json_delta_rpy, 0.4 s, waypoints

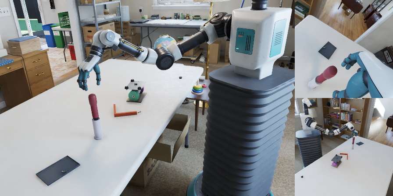R 656 -391 271, 4 1 -100, 96 29 4, 64, tips 15 7 125, 24 86 125, 6 86 125, -10 40 66, -22 39 60. Base. Camera 1046 602 682, -52 -74 -43, -80 59 -4

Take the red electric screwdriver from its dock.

{"arm": {"position": {"x": 15.3, "y": 28.3, "z": -18.2}, "rotation": {"roll": 0.4, "pitch": -0.2, "yaw": -0.5}, "grip": 0.66, "thumb": {"thumb_x": 0.2, "thumb_y": 0.6, "thumb_z": 0.0}, "middle": {"middle_x": 0.0, "middle_y": 0.4, "middle_z": -0.2}, "ring": {"ring_x": 0.0, "ring_y": 0.0, "ring_z": 0.1}, "little": {"little_x": 0.2, "little_y": -0.1, "little_z": 0.0}}, "base": {"forward": -0.2, "left": -0.1, "turn_left": 0.0}}
